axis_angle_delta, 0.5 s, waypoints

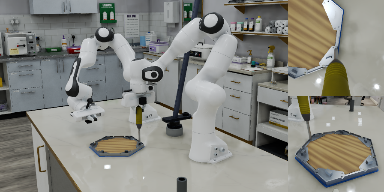R 429 -213 105, -20 95 -25, 98 21 0, 2. L 261 47 196, 0 0 -100, -99 -13 0, 34. Camera 1062 1659 707, -45 -86 -23, -89 46 -2

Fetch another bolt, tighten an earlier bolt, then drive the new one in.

right position: 0.0 0.0 0.0; gripper: 0.0
left position: 0.0 0.0 0.1; rotation: -0.97 -0.25 0.01 0.2; gripper: 2.7
